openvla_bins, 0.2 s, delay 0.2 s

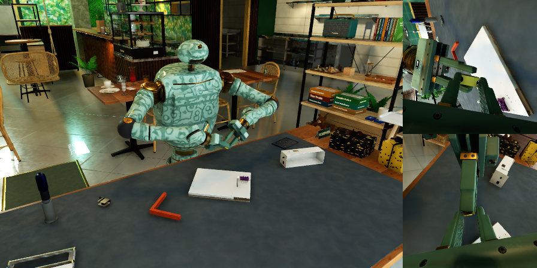R 116 59 1417, 74 28 62, 67 -17 -72, 24. L 130 48 1429, -62 69 -38, 58 72 37, 30. Base. Camera 1505, 0 -92 -39

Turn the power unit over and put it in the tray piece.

125 128 126 128 128 128 56 128 128 128 128 128 128 0 128 128 128
